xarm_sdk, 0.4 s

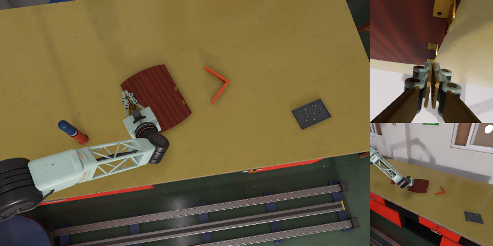R 630 -822 44, 84 31 -44, -35 94 0, 0. Base. Camera 102 -1008 1235, 29 -4 -95, -15 -99 -1
arm.set_servo_cartesian([630.5, -822.3, 44.1, -179.8, 64.2, -159.5])
arm.set_gripper_position(0)
base.move(0.0, 0.0, 0.0)

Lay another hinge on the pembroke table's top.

arm.set_servo_cartesian([629.2, -824.3, 42.1, -179.7, 64.0, -159.4])
base.move(0.0, -0.1, 0.0)
